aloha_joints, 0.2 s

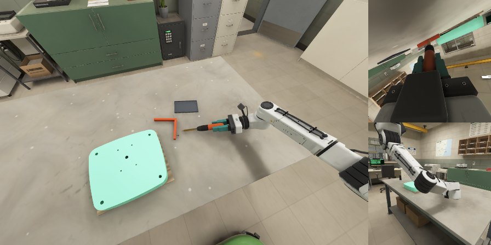R joints 84 54 -101 84 131 -60 102, 779 -95 820, 34 90 -29, -87 41 26, 30. Torso joints 461. Base. Head -20 56. Camera 509 171 1369, 52 -19 -83, -34 -94 0
[1.470, 0.936, -1.756, 1.472, 2.293, -1.048, 1.774, 0.32, 0.461, 0.000, 0.000, 0.000, -0.347, 0.979]

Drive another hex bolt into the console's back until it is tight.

[1.471, 0.934, -1.754, 1.469, 2.296, -1.052, 1.771, 0.01, 0.461, 0.000, 0.000, 0.000, -0.346, 0.979]
